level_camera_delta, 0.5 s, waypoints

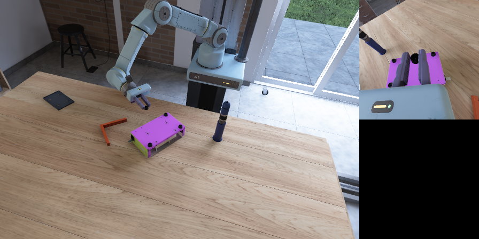R -106 615 721, 64 24 -73, -75 0 -66, 18. Base. Camera 825, 5 69 73, 100 -7 0

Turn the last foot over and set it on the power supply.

R453585495498531499495
